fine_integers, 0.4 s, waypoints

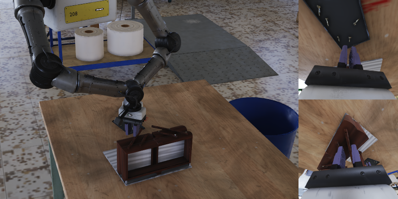R 484 -35 217, 0 0 -100, -81 -58 0, 20. L 196 159 51, 0 1 -100, 60 80 0, 10. Base. Camera 1778 -906 1174, -71 52 -46, 58 81 2
48378,-3490,21701,-27930,14320,-59,2017,19594,15893,5116,-9968,-29746,-76,959,0,0,0

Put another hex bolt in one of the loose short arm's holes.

48241,-3453,21639,-28010,14201,-78,2017,20035,15903,4664,-8645,-30178,-30,980,9,17,4
